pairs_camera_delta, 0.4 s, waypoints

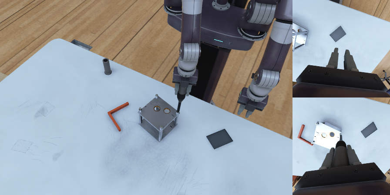R 155 -26 988, 0 61 79, 99 12 -10, 38. L 407 62 952, 0 58 81, 90 35 -25, 22. Base. Camera 1863, 0 -58 -81

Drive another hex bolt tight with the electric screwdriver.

R: position x=-1 y=+2 z=+6 rotation rx=+0.3 ry=+0.0 rz=+0.0 grip=-38 | L: position x=-1 y=+1 z=+0 rotation rx=+0.0 ry=+0.1 rz=-0.1 | base forward=+0 left=+0 turn_left=+0.0
